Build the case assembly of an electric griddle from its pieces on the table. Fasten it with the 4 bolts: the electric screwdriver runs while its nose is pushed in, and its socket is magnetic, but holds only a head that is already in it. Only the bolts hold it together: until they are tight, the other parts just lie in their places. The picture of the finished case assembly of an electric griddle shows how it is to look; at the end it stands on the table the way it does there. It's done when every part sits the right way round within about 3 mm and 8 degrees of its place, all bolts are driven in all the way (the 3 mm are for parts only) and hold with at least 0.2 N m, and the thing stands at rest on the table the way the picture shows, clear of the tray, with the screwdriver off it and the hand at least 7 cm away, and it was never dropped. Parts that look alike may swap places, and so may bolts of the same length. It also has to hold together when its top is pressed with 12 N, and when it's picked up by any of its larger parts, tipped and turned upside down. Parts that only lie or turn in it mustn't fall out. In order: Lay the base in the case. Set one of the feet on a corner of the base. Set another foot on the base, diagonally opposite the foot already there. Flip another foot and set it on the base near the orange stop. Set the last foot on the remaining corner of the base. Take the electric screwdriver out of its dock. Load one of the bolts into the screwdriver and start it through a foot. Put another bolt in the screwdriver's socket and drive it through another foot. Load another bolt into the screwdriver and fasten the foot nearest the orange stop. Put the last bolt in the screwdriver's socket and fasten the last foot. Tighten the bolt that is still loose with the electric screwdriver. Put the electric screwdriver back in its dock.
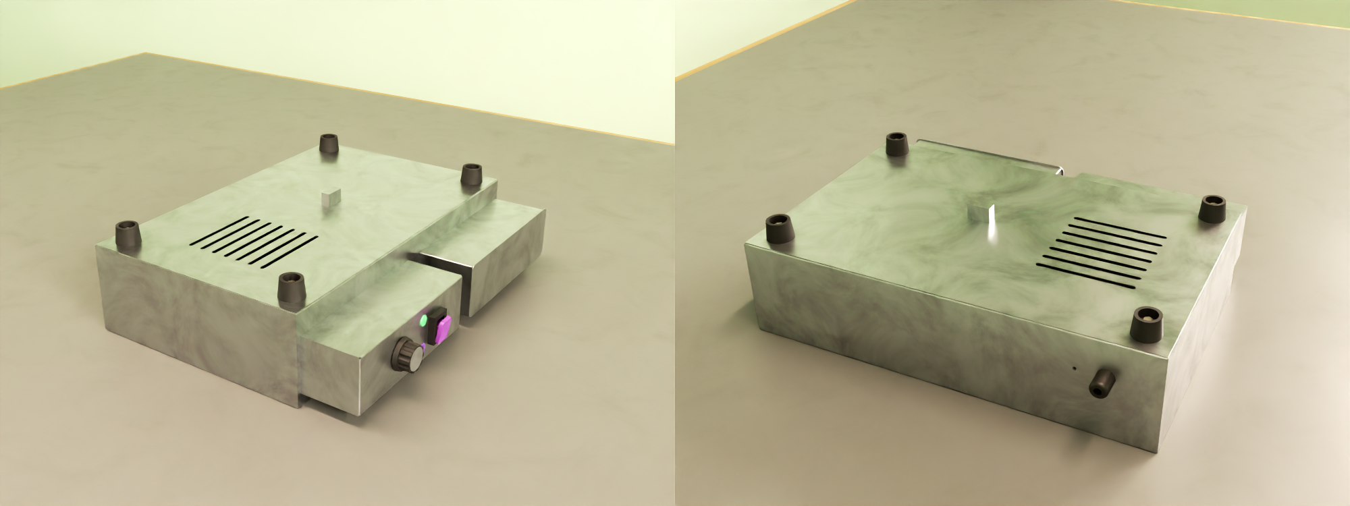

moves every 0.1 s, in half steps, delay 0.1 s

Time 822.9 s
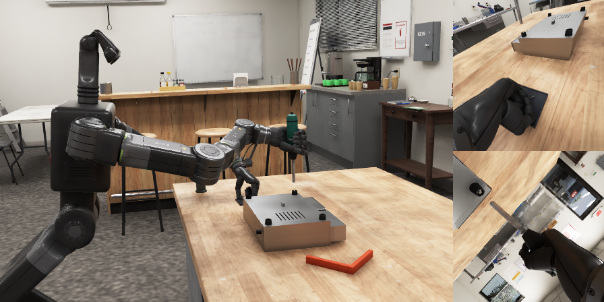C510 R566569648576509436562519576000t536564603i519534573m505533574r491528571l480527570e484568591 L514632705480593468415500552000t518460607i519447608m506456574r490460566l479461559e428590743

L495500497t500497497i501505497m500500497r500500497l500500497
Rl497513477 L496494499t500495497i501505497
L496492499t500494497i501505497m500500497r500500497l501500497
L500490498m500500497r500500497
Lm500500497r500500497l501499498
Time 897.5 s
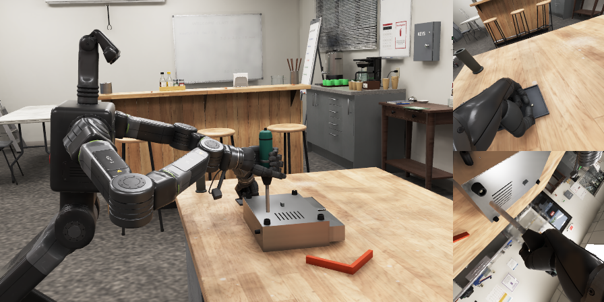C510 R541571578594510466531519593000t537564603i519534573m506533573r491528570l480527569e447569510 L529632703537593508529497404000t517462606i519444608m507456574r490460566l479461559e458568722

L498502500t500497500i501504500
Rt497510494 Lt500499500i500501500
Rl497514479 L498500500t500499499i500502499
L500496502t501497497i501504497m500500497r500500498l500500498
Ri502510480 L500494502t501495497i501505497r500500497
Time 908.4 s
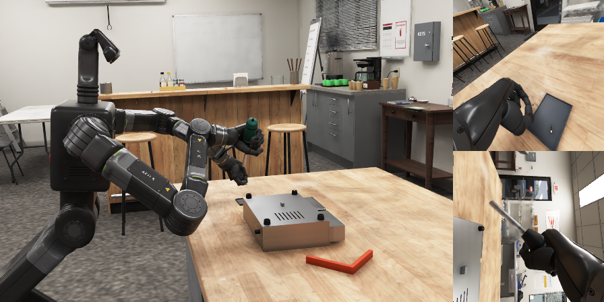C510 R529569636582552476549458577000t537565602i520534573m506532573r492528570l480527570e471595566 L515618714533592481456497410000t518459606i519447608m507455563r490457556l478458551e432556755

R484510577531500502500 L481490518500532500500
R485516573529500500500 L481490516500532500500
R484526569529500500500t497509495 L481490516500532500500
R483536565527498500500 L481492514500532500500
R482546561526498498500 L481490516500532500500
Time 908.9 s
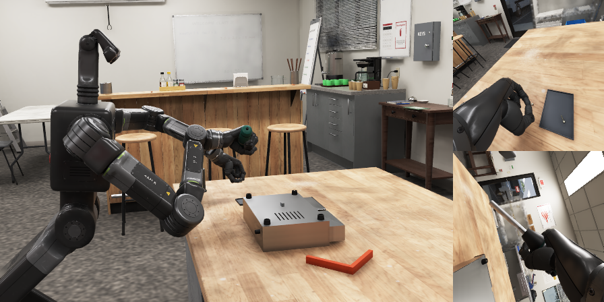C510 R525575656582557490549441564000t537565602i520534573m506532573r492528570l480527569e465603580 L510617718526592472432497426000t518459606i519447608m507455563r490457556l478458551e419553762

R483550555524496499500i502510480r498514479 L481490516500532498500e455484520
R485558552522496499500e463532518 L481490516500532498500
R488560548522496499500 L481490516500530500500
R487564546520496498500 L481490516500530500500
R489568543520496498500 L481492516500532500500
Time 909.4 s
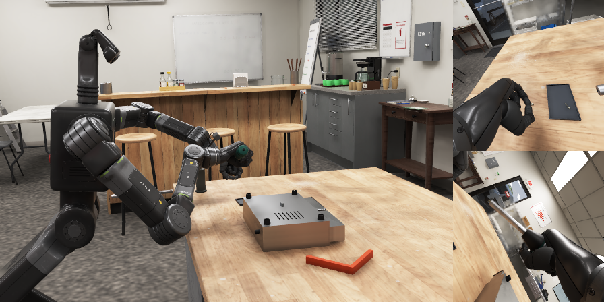C510 R522591670583556503546428552000t537565602i520534573m506532573r491528570l480527569e455612586 L505615722518592466415498448000t518459606i519447608m507455563r490457556l478458551e409550766

R488564541518496498500e469522517 L481490516500532500500
R490560541516496499500 L483490516502532500500
R490552539512496499500 L483490514502530500500
R490544539510496500500 L484490512500526500500
R488532539506498501500e502494526 L488492509500522500500t503483489
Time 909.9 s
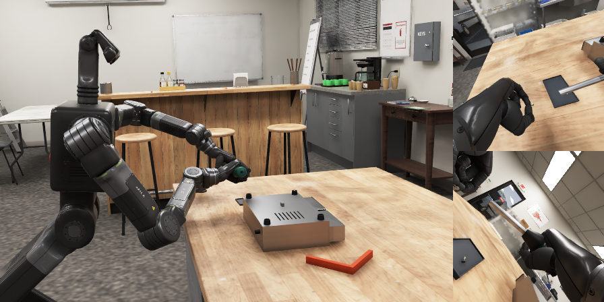C510 R520607681584553513543421543000t537565602i520534573m506532573r491528570l480527569e448616591 L500613727509592463404498472000t518459606i519447608m507455563r490457556l478458551e402548768

R488522537504498501500e518484525 L489494506500518500500i504518486
R492508530e521482522 L493496504500512500500
R493504526e515484521 L494496501500508500500
R494502518e514486517 L496496499
R496500509
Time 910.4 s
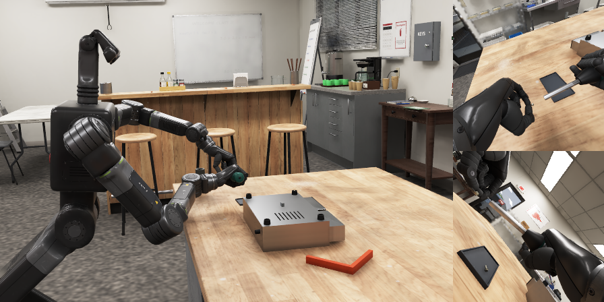C510 R518611690584552515543420542000t537565602i520534573m506532573r491528570l480527569e451612596 L498613728506592462402498482000t518460606i519447608m507455563r490457556l478458551e400547768

Rt496509494i501510480
Re507494503
hold
hold
Rt497509495
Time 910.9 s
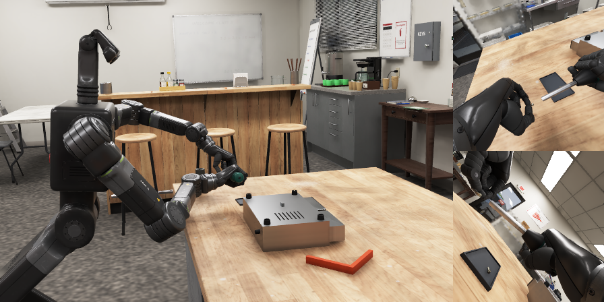C510 R518611690584553515543420542000t536565602i519534573m506532573r491528570l480527569e453611596 L498613728506592462402498481000t518460606i519447608m507455563r490457556l478458551e400547768

hold
hold
Ri502510480
hold
hold
hold
hold
hold
Rr498514479
hold
Rm499512481
hold
Ri503510480
hold
hold
Rm500512481
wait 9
Rt497510494
hold
hold
hold
hold
hold
hold
Rt497510493i502510480
hold
Li504517485
hold
hold
hold
hold
hold
hold
hold
Rr499514479
hold
hold
hold
Rt498509495
hold
Rr498514479
hold
hold
hold
hold
Rt497510494
hold
hold
hold
hold
Rt496510493
hold
hold
hold
hold
hold
R498496500m500512482
R497498507e508494509
R496500511e513488512
R496502511e513486514 Li504518485
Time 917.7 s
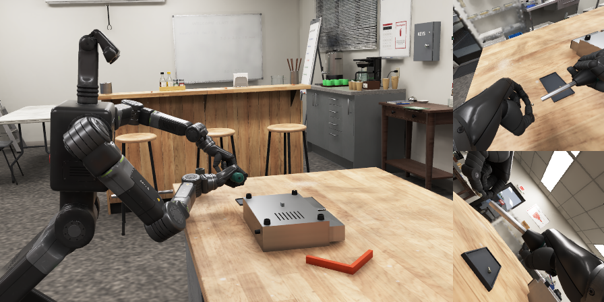C510 R518612692584553515543420542000t537565602i519534573m506532573r491528570l480527569e454611597 L498613728506592462402498481000t518460606i519447608m507455563r490457556l478458551e400547768

R498500509e513486512
R497500507e512488510
R498498502
hold
hold
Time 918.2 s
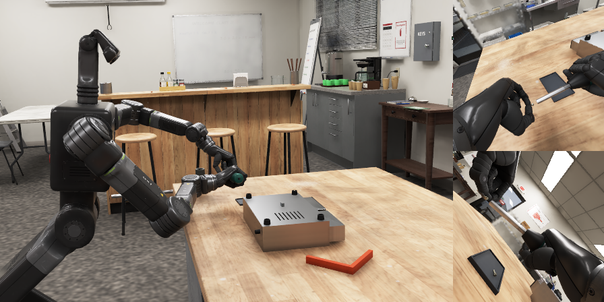C510 R518612693584553515543420542000t537565603i519534573m506532573r491528570l480527569e456608598 L498613728506592462402498481000t518460606i519447608m507455563r490457556l478458551e400547768

hold
Rt497509495
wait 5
R498496498
hold
hold
hold
Rt497509494
hold
Ri502510479l498514477
hold
Rt497509494
hold
hold
hold
Rl497514478
hold
hold
hold
R496496501e509492504
R495498503
R495498505l498514478e512486510
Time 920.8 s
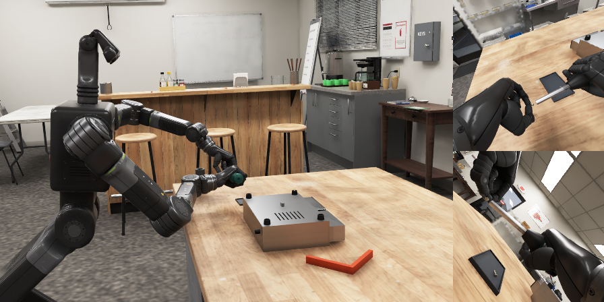C510 R517612694584553515543420542000t537565602i519534573m506532573r491528570l480527569e457608598 L498613728506592462402498481000t518460606i519447608m507455563r490457556l478458551e400547768

R495498507t497509495e513486512
R497496505e514484509
R497498503e512488508
Re513486505
R496496501e511488506
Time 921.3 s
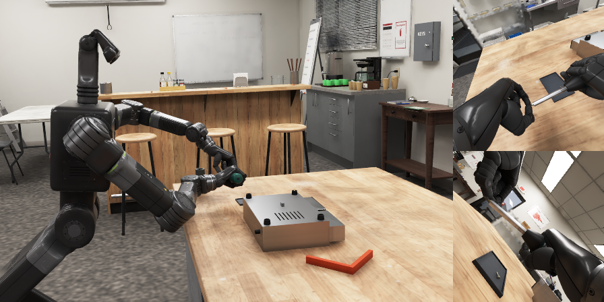C510 R517613695584553515543420542000t537565602i519534573m506532573r491528570l480527569e460604599 L498613728506592462402498481000t518460606i519447608m507455563r490457556l478458551e400547768

R496496501e511488506
R498498500e511488506
Re511486506
Re511486506
Re512486508
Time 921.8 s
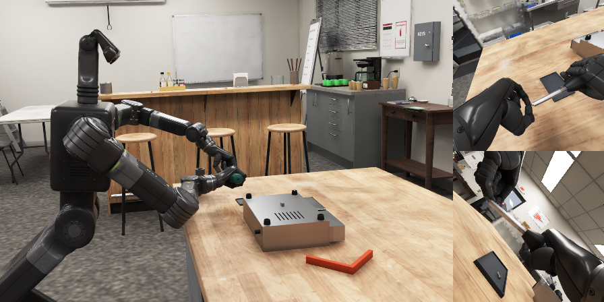C510 R517613696584553515543420542000t537565602i519534573m506532573r491528570l480527569e463601599 L498613728506592462402498481000t518460606i519447608m507455563r490457556l478458551e400547768

R498496500e512486508
R498492500498502500500e512486508
R498494498e511486506
R495496497
R496496499i502510480
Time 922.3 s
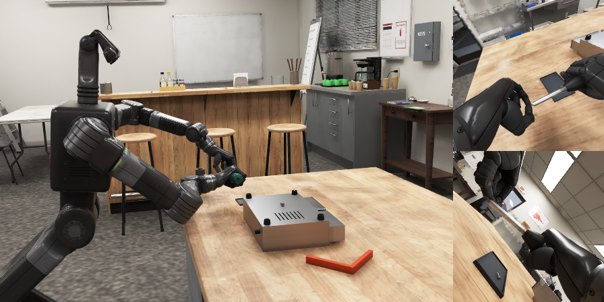C510 R517613696584552515543420542000t537565602i519534573m506532573r491528570l480527569e466599600 L498613728506592462402498481000t518460606i519447608m507455563r490457556l478458551e400547768

Rl497514479
hold
R497498503
R497498505
R495498507
R496498509t497509494
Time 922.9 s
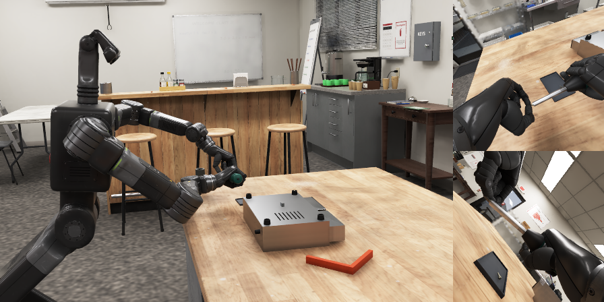C510 R517613696584553515543420542000t537565602i519534573m506532573r491528570l480527569e465599600 L498613729506592462402498481000t517460606i519447608m507455563r490457556l478458551e400547768

R494498511
R495498513
R494498511 Lt504483490
hold
Rm499512481
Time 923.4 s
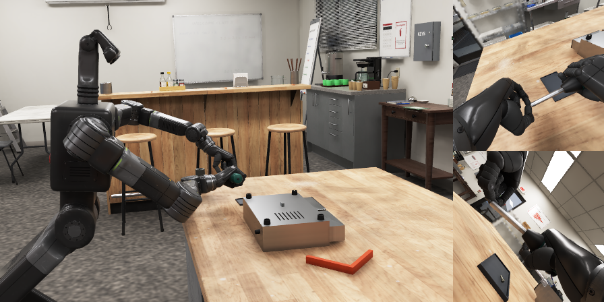C510 R517614698584553515543420542000t537565602i519534573m506532573r491528570l480527569e465599602 L498613729506592462402498481000t517459607i519447608m507455563r490457556l478458551e400547768

Rt497509494
R497494495l498514478
R497494488
R499494488
R498494490 Lt504483489
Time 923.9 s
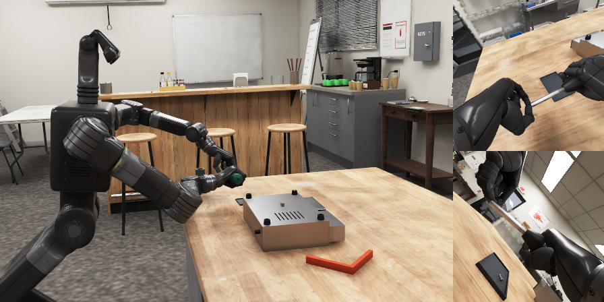C510 R517613697584553515543420542000t537565602i519534573m505532573r491528570l480527569e465599600 L498613728505592462402498482000t517459607i519448608m507455563r490457556l478458551e400547768

R498494492
hold
Rt497509495 Li504518484
Rm500512481
hold
hold
hold
hold
hold
hold
Rl497513478
hold
hold
hold
hold
Rm500512482
Rl498514478
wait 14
Rt497510494
hold
hold
hold
hold
hold
Rt497510493
hold
Rl497513478
hold
hold
hold
hold
hold
hold
Rl498514478
Lt502491495i502510493
Lt500499500i500501500
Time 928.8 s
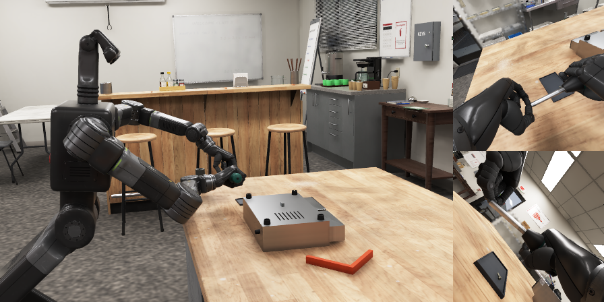C510 R517613696584553514543420542000t537565602i519534573m506532573r491528570l480527569e465599600 L498613728506592462402498482000t518459607i519448608m507455563r490457556l478458551e400547768

Lt500501500i500499500
Rt496509494 Lt500502500i500498500
Lt500503500i500497500
Lt500503500i500497500
Lt500505500i499494500m500501505r500500503l501502502
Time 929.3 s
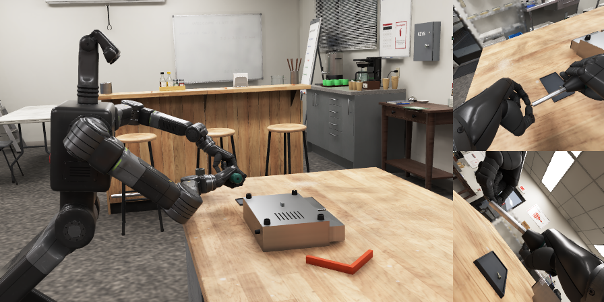C510 R517613696584552514543420542000t536565601i519534573m506532573r491528570l480527569e465599600 L498613728506592462402498481000t518462607i519444609m507455563r490457556l478458551e400547768

Lt500504499i499495499m500501506r500501504l500501503
Rt497509495 Lm499500506r500502507l500502506
Lm499500506r500501504
Lm500500502r500499503l500500503
Lm500500502r500500502l500500502
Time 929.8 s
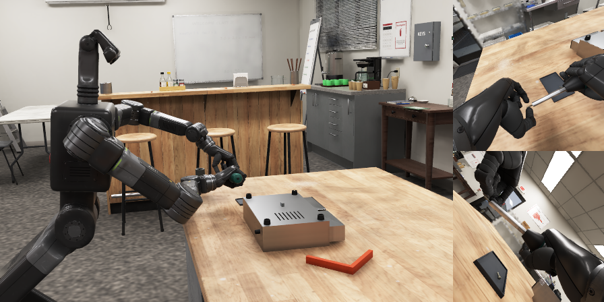C510 R517613696584552514543420542000t537565602i519534573m506532573r491528570l480527569e465599600 L498613728506592462402498481004t518466606i518439608m506456571r490459563l478461557e400547768

Lm500500502r500501503
hold
R499496496 Lm500500502l501500501
R498496492
R501492485 L498494500m500500501
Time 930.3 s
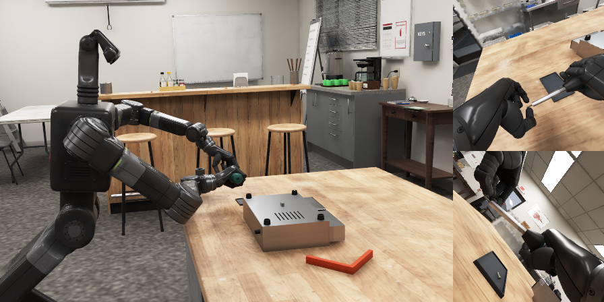C510 R517613695584552514543420542000t537565602i519534573m506532573r491528570l480527569e465599600 L498613728506592462402498481004t518467606i518439608m506456574r490460566l479461559e400547768

R501486477 L498492502502502500500
R505472468496500501500l497513478e518488472 L501484504504506499500
R510458461494498499500t497509494 L502474500504510501500
R517440455489498498500 L509462492508514500500
R521428453487498499500e536466458 L513456483511520502500
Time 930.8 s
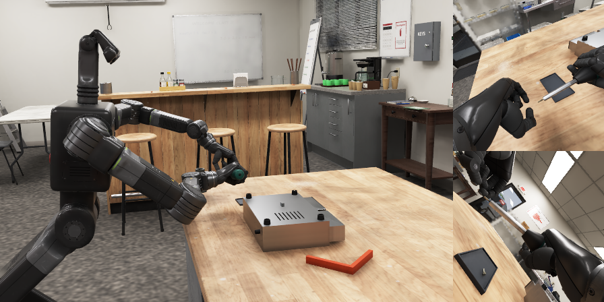C510 R520604687585552512541422547000t537565602i519534573m506532573r491528570l479527569e470596591 L499607728503594466401499489004t518467606i518439608m506457574r490460566l479461559e401546768

R524416452485500497500 L519450475513528501500
R524414452483498496500m499512481 L524452470515532501500
R524414450481498496500l498514478e536448458 L527456466515534501500
R526414447479498496500 L527466464515534501500e552480485
R529420443479498496500e532438450 L525476462514534499500
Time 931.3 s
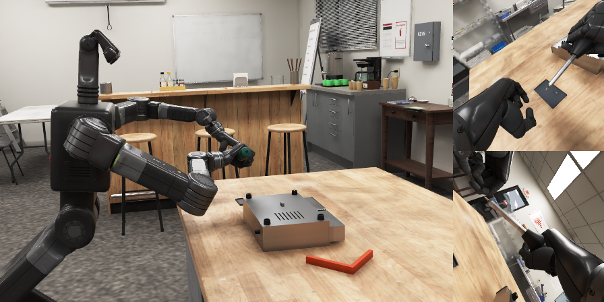C510 R526585675587550506537428558000t537565602i519534573m505532573r491528570l480527569e479585580 L505598722494597477401497515004t518467606i518439608m506457574r490460566l479461559e411542765

R532428440476498495500 L525486464514534497500
R537430433476498493500i503510480 L525490464511534496500
R539444426474496495500e516438431 L523500466509534496500
R543452421472496494500 L522504469509532496500
R546464417470496492500 L524508468509532496500
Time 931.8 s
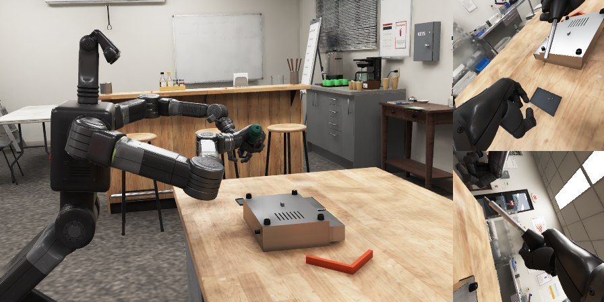C510 R538569656590544497530442576000t537565602i520534573m505532573r491528570l480527569e484569563 L512598714492599490411497545004t518467606i518439608m506457574r490460566l479461559e423541761

R546476417468496493500m500512482e494446424 L524514468509534494500
R547486414468496493500r498514480 L522524469507536492500
R549490414468496493500 L522532469506534491500
R549498414468496493500e480460435 L522542469506532491500
R549498414468496493500 L518542470505530493500
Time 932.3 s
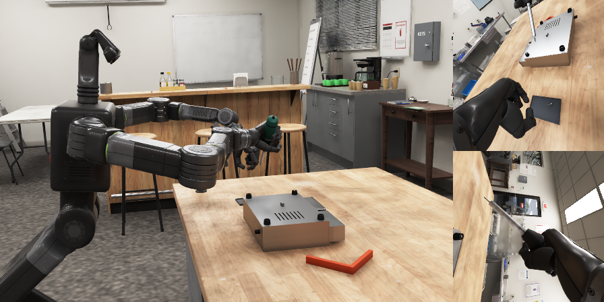C510 R550567637593535490524461589000t537565602i520534573m505532573r491528570l480527569e481558545 L518605708496600497426499567004t518467606i518439608m506457574r490460566l479461559e433546755

R547502412468496493500 L513538475505526493500
R545502413468496493500t498509495e477468448 L508530482503518493500
R545502413470496492500 L506518489501512496500
R546504410468496493500e477468458 L503508493
R547506412468496495500
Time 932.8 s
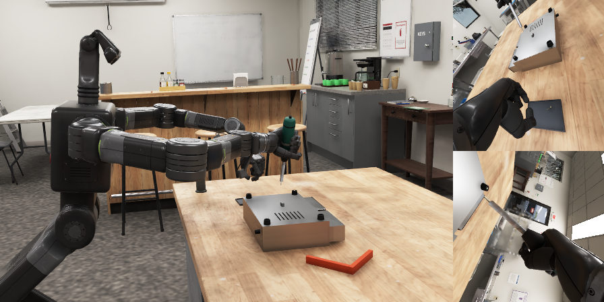C510 R564568612596522484518490598000t538565603i520534573m505532573r491528570l480527569e474551531 L521612704500600500437500578004t518467606i518439608m506457574r490460566l479461559e437551752

R547504414468496495500i502510479
R548500416470496492500e483470479 L498498500
R545498423472496492500 L498498500500502498500
R540498430474498495500
R530504447479498498500 L496500501500500500500
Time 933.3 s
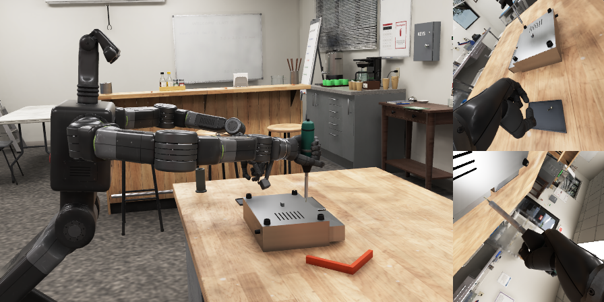C510 R575568594598512483516512598000t538565603i520534573m505532573r491528570l480527569e470545526 L521612704500600500438500578004t518467606i518439608m506457574r490460566l479461559e437551751

R519506463485498497500t496509494
R508508480m500512482
R502508491498500500500
R498504498t497509494
hold
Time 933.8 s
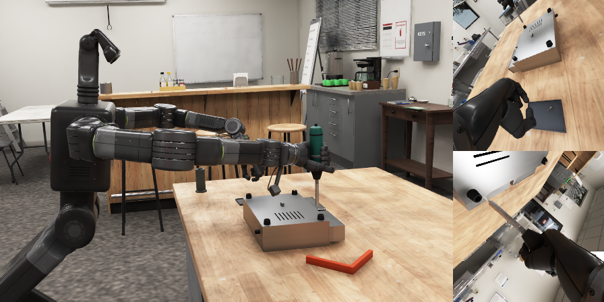C510 R578570589598509483515518597000t537565602i520534573m505532573r491528570l480527569e470545525 L521612704500600500437500578004t518467606i518439608m506457574r490460566l479461559e437551752

R496498501
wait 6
Ri502511480
hold
hold
hold
